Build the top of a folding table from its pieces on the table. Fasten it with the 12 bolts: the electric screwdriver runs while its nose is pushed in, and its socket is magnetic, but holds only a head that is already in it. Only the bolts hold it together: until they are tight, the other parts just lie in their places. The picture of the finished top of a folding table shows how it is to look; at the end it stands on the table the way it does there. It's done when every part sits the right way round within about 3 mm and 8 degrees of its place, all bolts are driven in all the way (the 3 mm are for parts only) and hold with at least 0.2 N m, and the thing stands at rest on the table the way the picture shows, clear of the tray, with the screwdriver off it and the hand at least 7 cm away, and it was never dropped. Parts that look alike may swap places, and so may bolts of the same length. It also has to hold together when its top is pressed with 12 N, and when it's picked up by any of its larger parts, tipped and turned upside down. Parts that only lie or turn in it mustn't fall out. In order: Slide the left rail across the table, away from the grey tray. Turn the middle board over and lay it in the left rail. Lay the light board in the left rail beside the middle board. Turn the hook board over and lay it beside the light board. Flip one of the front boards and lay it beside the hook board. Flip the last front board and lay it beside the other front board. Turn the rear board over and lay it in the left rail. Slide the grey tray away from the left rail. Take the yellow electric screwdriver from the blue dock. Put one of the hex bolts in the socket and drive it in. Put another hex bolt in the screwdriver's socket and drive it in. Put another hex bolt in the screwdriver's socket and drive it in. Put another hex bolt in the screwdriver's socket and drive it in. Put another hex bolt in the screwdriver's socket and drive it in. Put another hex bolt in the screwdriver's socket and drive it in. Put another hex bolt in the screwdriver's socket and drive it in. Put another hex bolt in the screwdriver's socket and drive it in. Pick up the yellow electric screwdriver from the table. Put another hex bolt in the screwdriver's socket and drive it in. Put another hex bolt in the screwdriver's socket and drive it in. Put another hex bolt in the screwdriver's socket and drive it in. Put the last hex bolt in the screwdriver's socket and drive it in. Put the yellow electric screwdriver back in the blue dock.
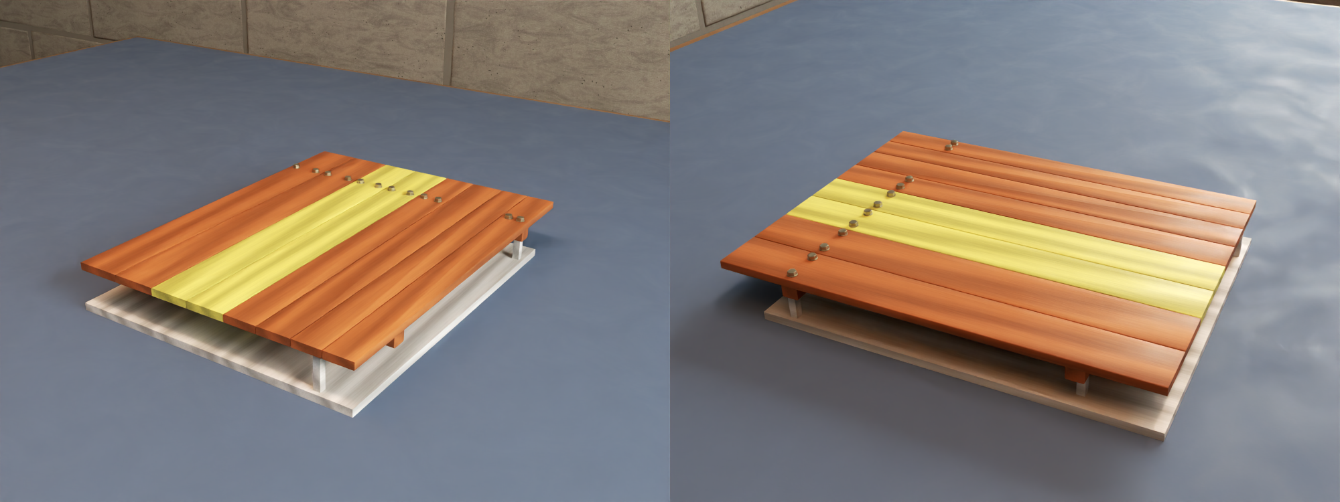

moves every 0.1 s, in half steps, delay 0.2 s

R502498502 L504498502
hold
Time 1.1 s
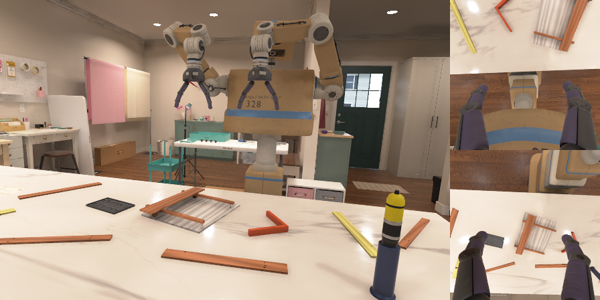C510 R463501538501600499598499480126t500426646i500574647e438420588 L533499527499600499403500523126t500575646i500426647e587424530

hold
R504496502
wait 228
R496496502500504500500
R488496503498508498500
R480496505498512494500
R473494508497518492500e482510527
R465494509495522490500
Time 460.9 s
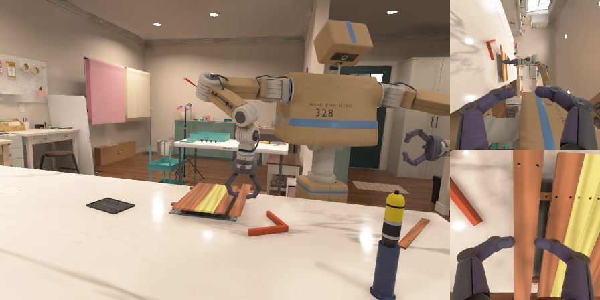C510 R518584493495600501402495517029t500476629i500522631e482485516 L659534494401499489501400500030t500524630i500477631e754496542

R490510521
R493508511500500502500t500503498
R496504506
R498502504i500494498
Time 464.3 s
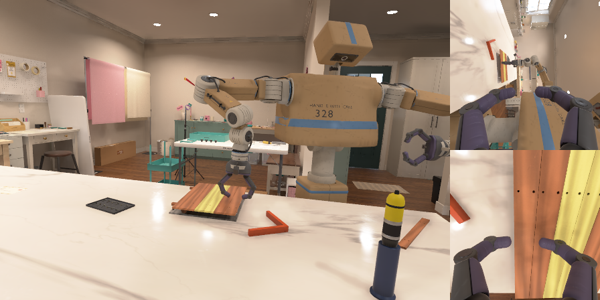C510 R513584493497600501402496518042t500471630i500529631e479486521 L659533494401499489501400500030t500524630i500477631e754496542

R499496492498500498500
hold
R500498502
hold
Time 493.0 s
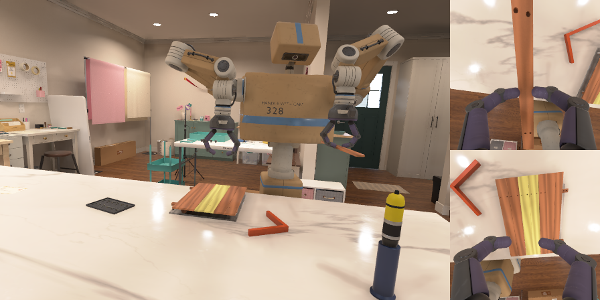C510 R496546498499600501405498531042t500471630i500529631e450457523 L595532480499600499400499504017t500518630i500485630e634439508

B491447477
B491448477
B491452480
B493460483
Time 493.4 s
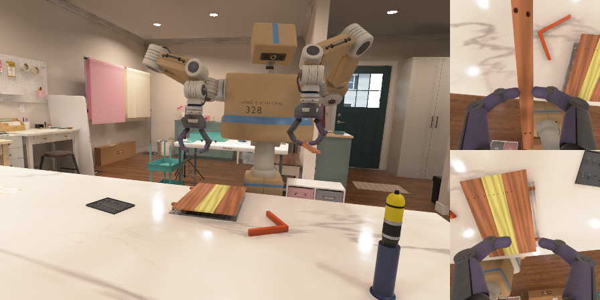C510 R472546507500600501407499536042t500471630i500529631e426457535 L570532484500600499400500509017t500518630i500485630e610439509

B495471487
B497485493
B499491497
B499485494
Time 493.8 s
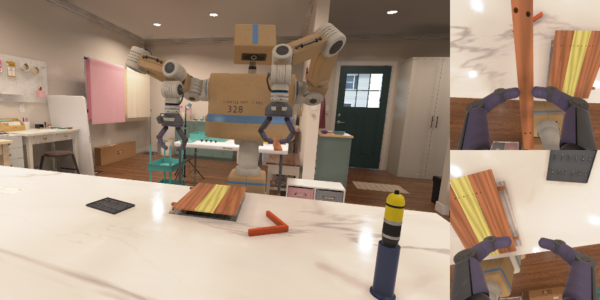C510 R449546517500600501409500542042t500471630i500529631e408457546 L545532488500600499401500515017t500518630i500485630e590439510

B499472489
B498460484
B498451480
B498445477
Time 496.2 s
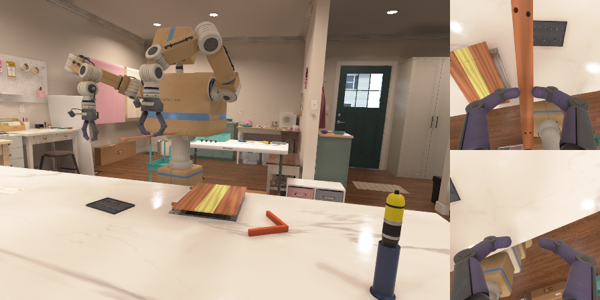C510 R347546562500600501423499564042t500471630i500529631e316457601 L433532510499600499408500540017t500518630i500485630e482439520

hold
hold
hold
hold
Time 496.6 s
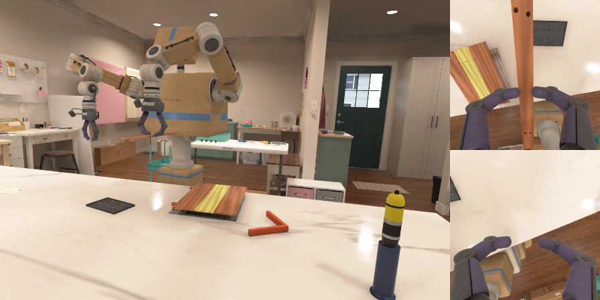C510 R348546563500600501423499563042t500471630i500529631e315457601 L433532510499600499408500540017t500518630i500485630e481439520

hold
hold
hold
hold
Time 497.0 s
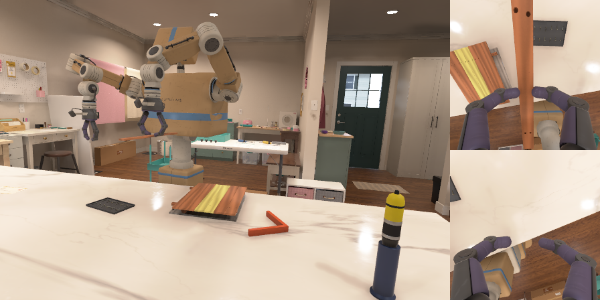C510 R348546562500600501423499563042t500471630i500529631e315457601 L433532510499600499408499540017t500518630i500485630e481439520

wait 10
R504496500500502500500 Lt500487492
R508496497500508496500 L506498500
R511494491501516488500t500505500i500495500
R519492483502530480500 L508498499
R526490474504542474500t500505500i500495500
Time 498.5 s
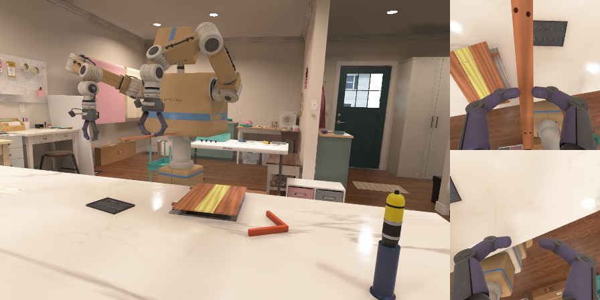C510 R348546562501600501424500565042t500471630i500529631e315457601 L433532510499600499408499540017t500518630i500485630e482439520

R534488467505552465500t500500499i500498499 L506498500
R537488463507558461500t500502499i500495498
R537488461513560459500t500502499i500494498
R537488461517560459500t500503499
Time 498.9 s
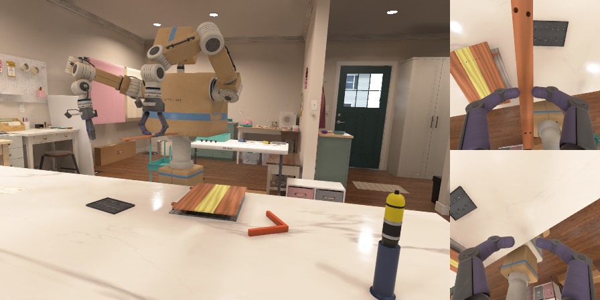C510 R354544556521598501448510584032t500476630i500524630e313461603 L434532510499600499408499540017t500518630i500485630e482439520

R537488461519558458500t500503500i500496499
R539486461521558456500t500499502i500504502
R539486461525556456500t500498502
R541486463529552456500t500498501
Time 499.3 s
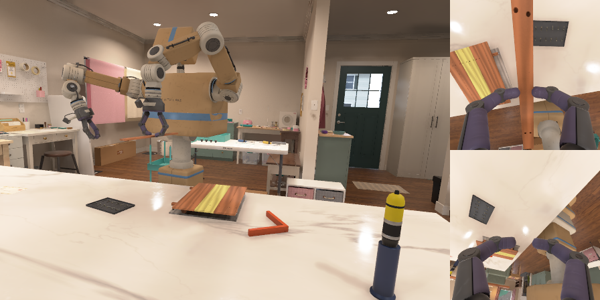C510 R361541546549587497492508599024t500478628i500518629e311469602 L434532509499600499408499540017t500518630i500485630e482439520

R543488461531550456500
R543488461533550455500
R541488461535546455500
R543488461537544453500
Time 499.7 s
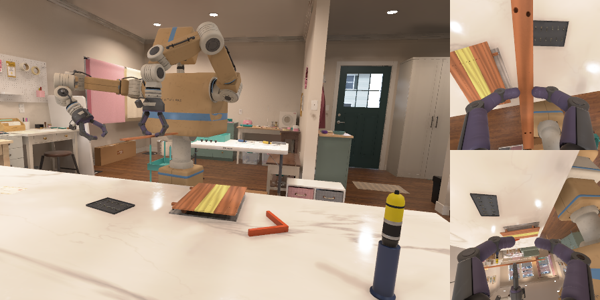C510 R369538536572569490530482594030t500477630i500523631e310479602 L434532510499600499408499540017t500518630i500485630e482439520

R547490460540542451500
R545490461543538453500
R547488458544536451500e517562489
R547488458542534449500
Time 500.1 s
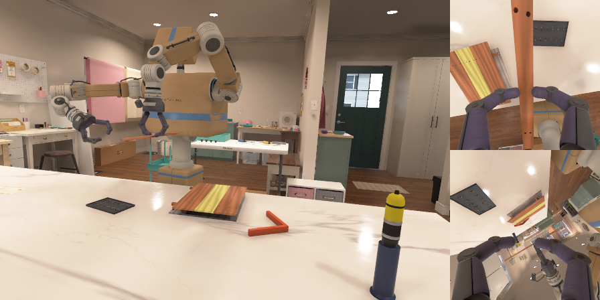C510 R377536527586546480545445570030t500477630i500523631e311491600 L434532510499600499408499540017t500518630i500485630e482439520

R547488458544530449500
R549488456544526449500
R555488456540524451500
R561490457535520457500
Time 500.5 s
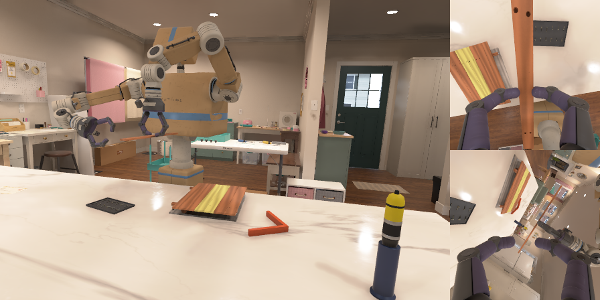C510 R386535517593521470532412536030t500477630i500523631e316505599 L434532510499600499408499540017t500518630i500485630e482439520

R569492459526514470500
R577492460518508479500
R578494466509504489500
R572496471
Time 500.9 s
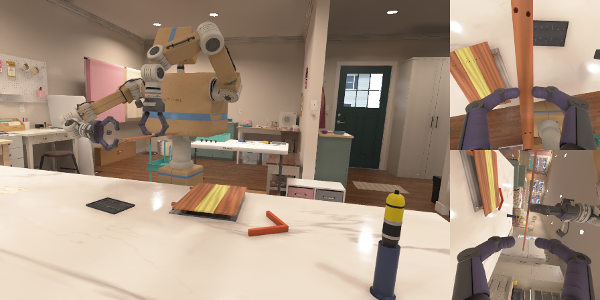C510 R396534509592503461507401509030t500477630i500523631e325518594 L434532510499600499408499540017t500518630i500485630e482439520

R555498480
R539496487
R518498495
hold
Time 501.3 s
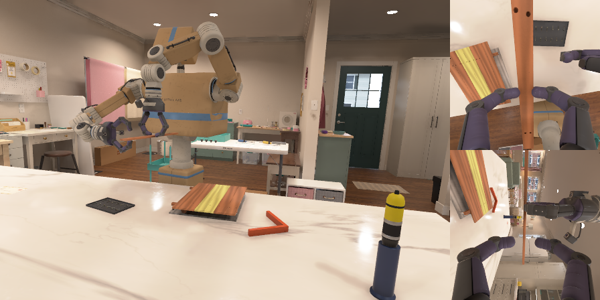C510 R411533502591499459500400503030t500477630i500523631e334522587 L434532509499600499408499540017t500518630i500485630e482439520

hold
hold
R502496502
hold
hold
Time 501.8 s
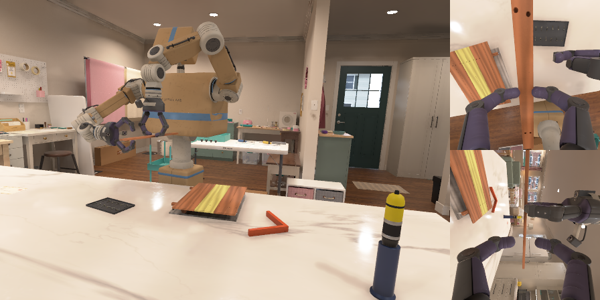C510 R415533500591499459501400503030t500477630i500523631e335522586 L434532509499600499408499540017t500518630i500485630e482439520

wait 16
R506498500
R514498497
R527496490
R539496485
R543498481
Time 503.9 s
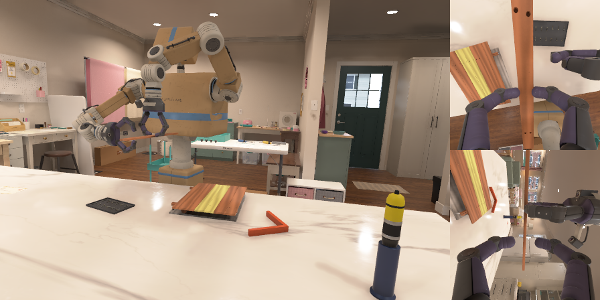C510 R416534499591499459501400503030t500477630i500523631e336522585 L434532509499600499408499540017t500518630i500485630e482439520

R543498483
R535498487
R525498492500502500500
R514496497
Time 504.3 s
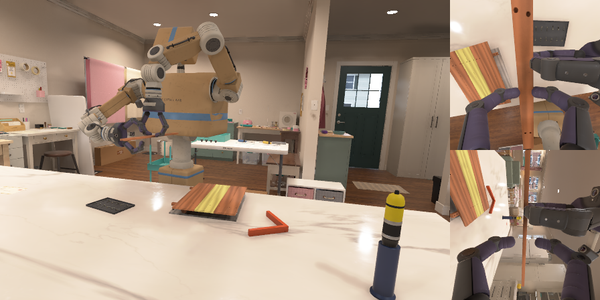C510 R424533496591499459500400503030t500477630i500523631e343522580 L434532509499600499408499540017t500518630i500485630e482439520

hold
hold
Rt500505500i500496500
Rt500507500i500495500
Ri500495500
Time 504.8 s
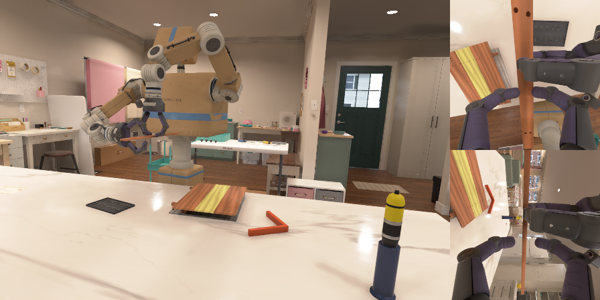C510 R427533494591499458500400503030t500477630i500523631e345522579 L434532509499600499408499540017t500518630i500485630e482439520

Ri500495500
Ri500495500
Rt500502500i500495500
Rt500503500i500495500
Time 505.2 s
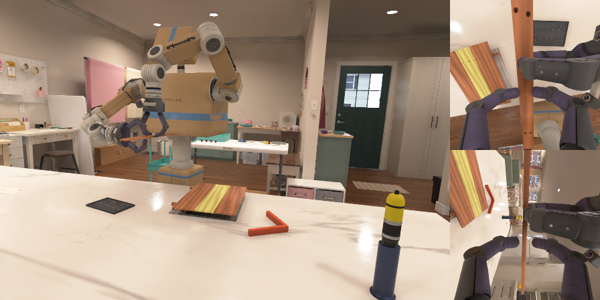C510 R427533494591499458500400503018t500483630i500518631e345522579 L434532509499600499408499540017t500518630i500485630e482439520

Rt500503500i500495500
Rt500504500i500495500
Rt500504500i500495500
Rt500504500i500495500
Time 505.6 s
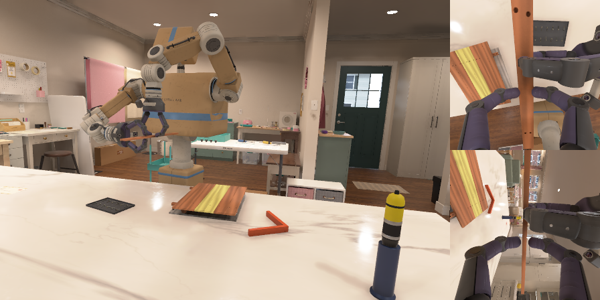C510 R427533494591499458500400503009t500486630i500512631e345522579 L434532509499600500408499540017t500518630i500485630e482439520

Rt500499500i500499500
Rt500503497i500493495
Rt500508494i500486490
R502498502t500513491i500480485
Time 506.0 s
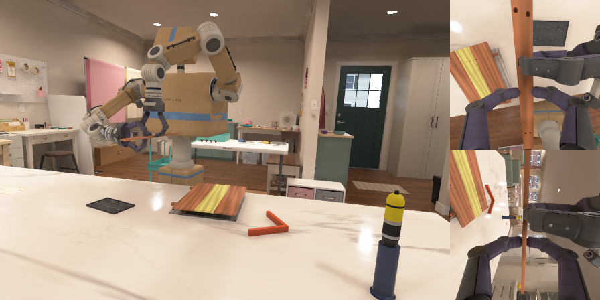C510 R427533494591499458500400503003t500489631i500509632e345522579 L435532509499600499408499540017t500518630i500485630e482439520

hold
Rt500513492i500480486
hold
hold
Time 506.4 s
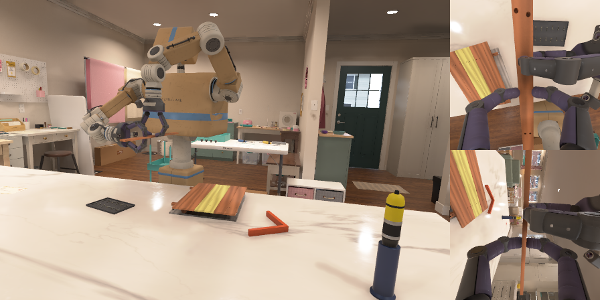C510 R427533494591499458500400503001t500490629i500507630e345522579 L434532509499600500408499540017t500518630i500485630e482439520

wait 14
Lt500492496i500513493
Lt500499499i500503499
Lt500502500i500498500
Lt500504500i500496500
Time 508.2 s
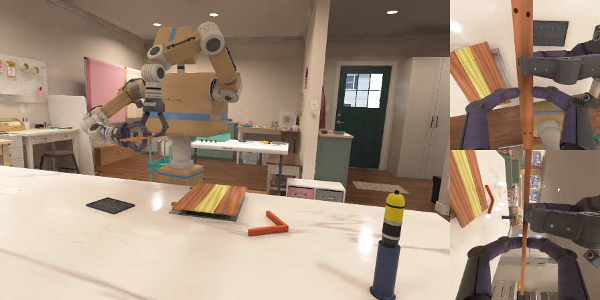C510 R427533494591499458500400503001t500490629i500507630e345522579 L434532509499600500408499540017t500518630i500484630e482439520

Lt500508501i500491500
Lt500506500
Lt500503500
hold
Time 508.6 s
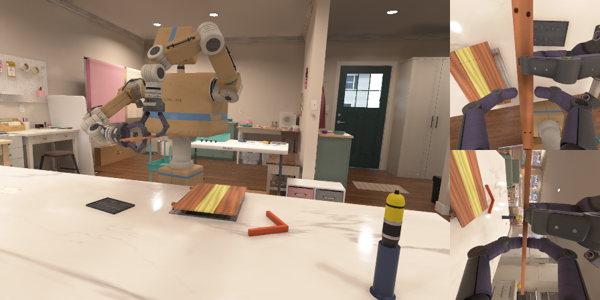C510 R427534494591499458500400503001t500490629i500507630e345522579 L434532509499600500408499540029t500524630i500479630e482439520

Lt500499500
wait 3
L502496502
L502490502
L506482500
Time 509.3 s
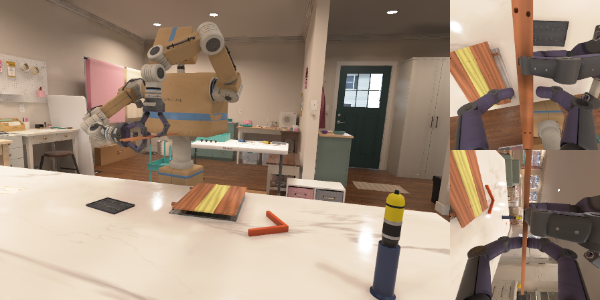C510 R427533494591499458500400503001t500490629i500507630e345522579 L434532509499600500408499540033t500525630i500476630e482439520

L516474493
L531470484
L550470474
L568472465
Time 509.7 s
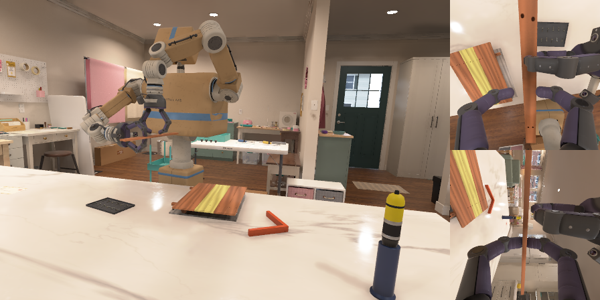C510 R427533494591499458500400503001t500490629i500507630e345522579 L437528508499600499408499540033t500525630i500476630e484438521

L579476456e563500485
L581480454e566514477
R502498504496500502500t500512492 L575484458
R503498508486500507500 L562488465
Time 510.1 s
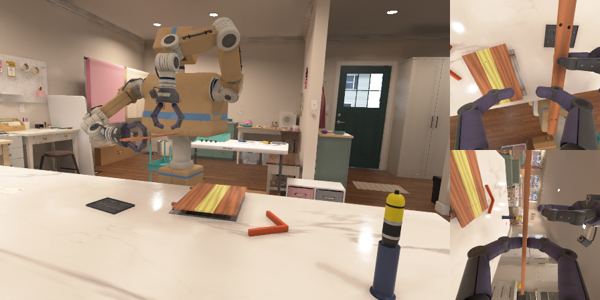C510 R427533494591499458500400503001t500490629i500507630e345522579 L451523500498600500408499540033t500525630i500476630e496435519

R503496514469500514500 L543490479500502498500
R505496520449500522500 L525492490
R510496529428500531500e480490505 L510494497
R515496533415500538500
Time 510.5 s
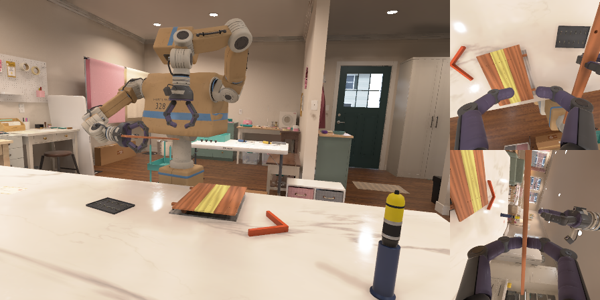C510 R428533495591499459508402519001t500490629i500507630e344522579 L463521493498600500409499541033t500525630i500476630e507436518

R513496535407500543500 L498498502
R515498537403500543500
R515498537401498544500
R515496537401498546500
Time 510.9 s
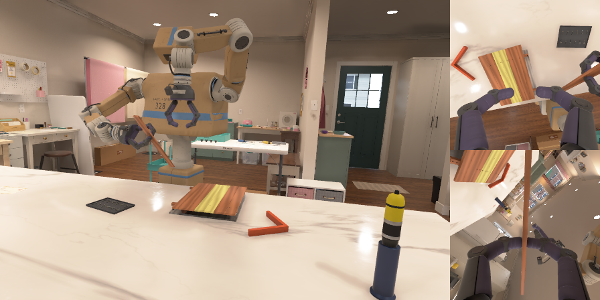C510 R431531501591499459532438572001t500490629i500507630e340520581 L464521492499600500409499541033t500525630i500476630e508436518

R515496537403500543500
R515498537401500544500
R515498537399500546500e488480495
R517496537399500546500
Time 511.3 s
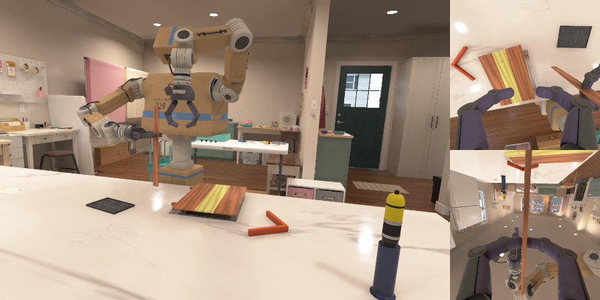C510 R435530510592499460540513591001t500490629i500507630e336517582 L464521492499600500409499541033t500525630i500476630e508436518

R515498535403500543500
R515498535405500543500 L494498506
R515498533411500541500 L481498511
R512498529418498536500e499484490 L463498519
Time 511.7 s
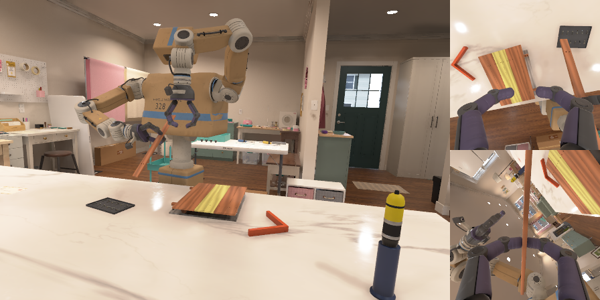C510 R439529519592500460523581554001t500490629i500507630e333514582 L463521492499600500409499541033t500525630i500476630e507436518

R510498523438498529500 L444500528
R505496518457500519500 L429500537
R503496512477500510500 L415502542
R500496506490500503500 L415502542
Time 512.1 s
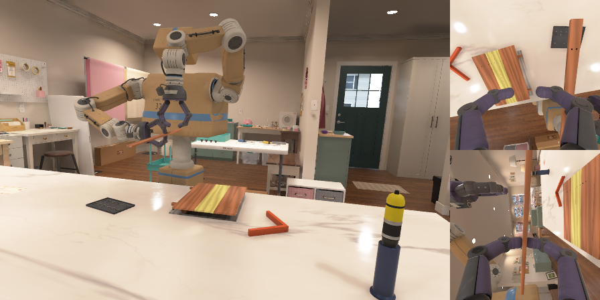C510 R442530526592501460501600505001t500490629i500507630e333511580 L454521496499600500409499541033t500525630i500476630e502436518

L425502538
L442500530
L462500523
R502498502 L479500514
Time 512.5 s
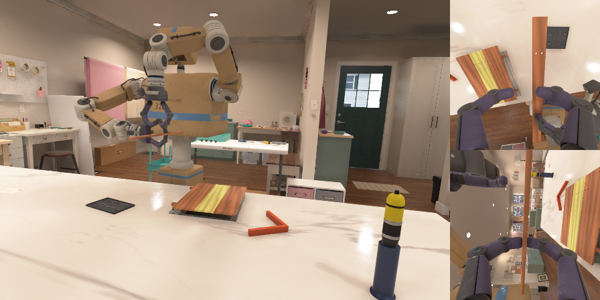C510 R442530527592500460498600497001t500490629i500507630e333511580 L437522504500600500409500540033t500525630i500476630e487438520

L492498507
hold
Ri500480485
hold
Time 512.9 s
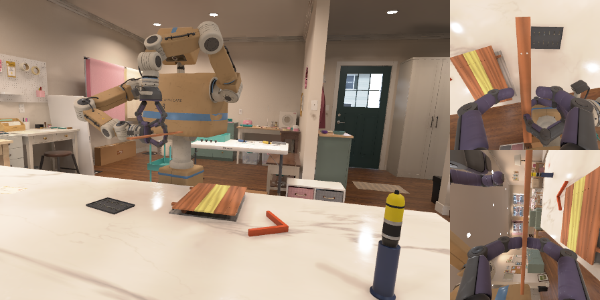C510 R442530527592500460498600497001t500490629i500507630e333511580 L433523506499600500409499540033t500525630i500476630e482438521

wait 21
Ri500479485
Rt500512493
hold
hold
Rt500512492
hold
hold
hold
hold
hold
hold
hold
hold
hold
hold
L502500506
L507502514
L512508523
Ri500479484 L517512533
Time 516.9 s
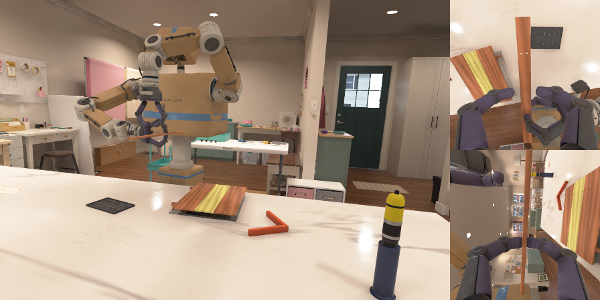C510 R442530527592500460498600497000t500490630i500507630e333511580 L433523507499600500409499541033t500525630i500476630e482438521

L519518539500502500500
L519522539
L514526531
L509526519
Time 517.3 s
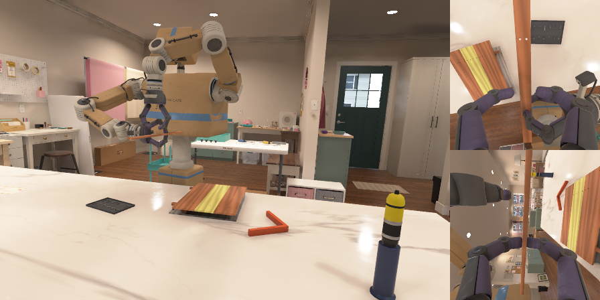C510 R442530527592500460498600497000t500490630i500507630e333511580 L436526513499600499409499541033t500525630i500476630e485439519

L505522510
L502516504
L502510502
hold
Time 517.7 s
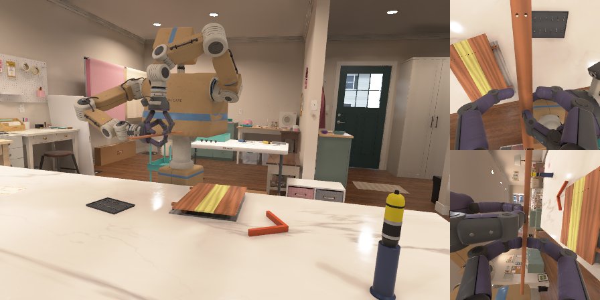C510 R442530526592500460498600497000t500490630i500507630e333511580 L438531517499600499409499541033t500525630i500476630e486441517

hold
hold
L500498502
hold
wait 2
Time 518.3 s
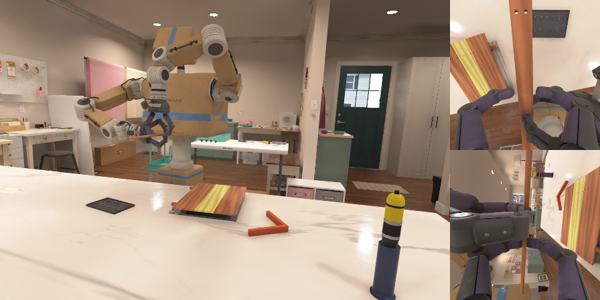C510 R442530527592500460498600497000t500490630i500507630e333511580 L437533517499600500409499541033t500525630i500476630e486442517

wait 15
Rt500512493
hold
hold
hold
hold
hold
hold
hold
hold
hold
hold
hold
Lt500495500i500505500
hold
Li500505500
Lt500498500i500504500
Lt500498500
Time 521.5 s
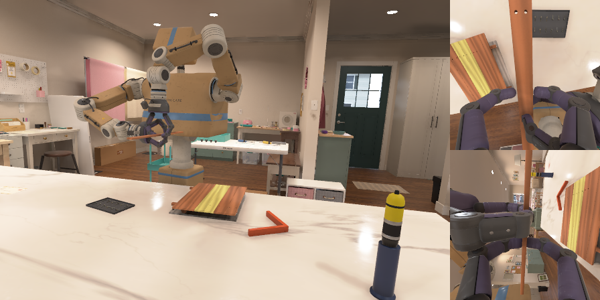C510 R442530527592500460498600497000t500490630i500507630e333511580 L437533517499600500409499541025t500521630i500479630e486442517

Lt500500499i500504498
Lt500497498i500508496
Lt500495497i500512494
Lt500494497
Lt500490495i500515492
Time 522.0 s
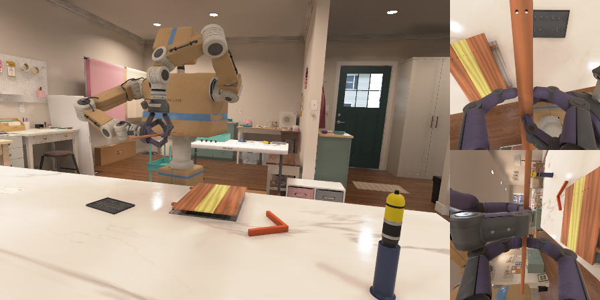C510 R442530527592500460498600497000t500490630i500507630e333511580 L437533517499600500409499541021t500520629i500483630e486442517

Li500516491
Lt500488494i500518490
Lt500488494
Li500518491
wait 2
Li500519490
hold
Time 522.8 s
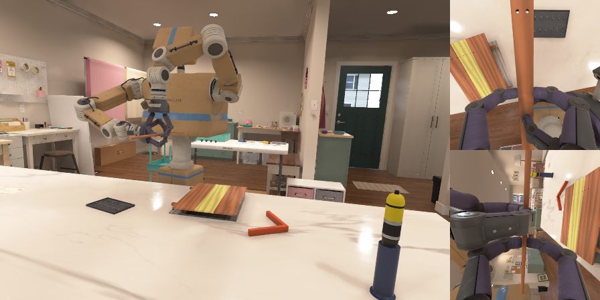C510 R442530527592501460498600497000t500490630i500507630e333511580 L437533517499600500409499541017t500518629i500484630e486442517

hold
Lt500488494
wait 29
Rt500507496i500487492
Rt500501500i500498500
Rt500498500i500502500
Rt500496500i500504500
Rt500491500i500510499
Rt500484501i500517499
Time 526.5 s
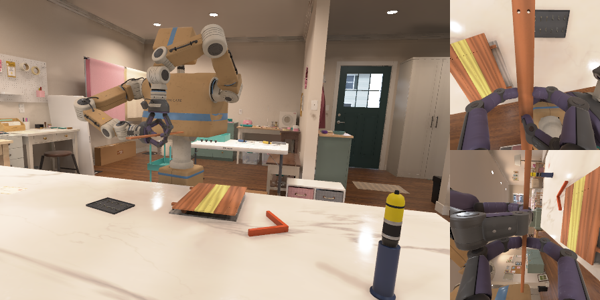C510 R442530527592501460498600497003t500489630i500508631e333511580 L437533517499600500409499541017t500518629i500484630e486442517

Rt500490501i500513500
Rt500496500i500507500
hold
hold
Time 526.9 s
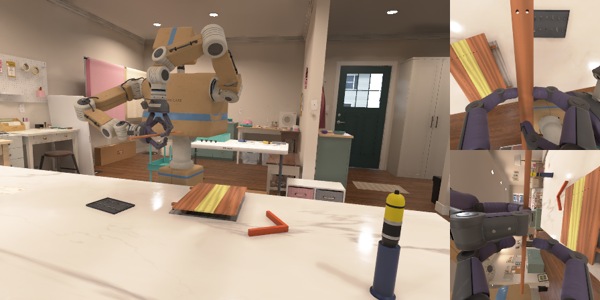C510 R442530526592500460498600497030t500475631i500522630e333511580 L437533517499600500409499541017t500518629i500484630e486442517

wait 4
R496498504
R485498509
R467498518
R448498528
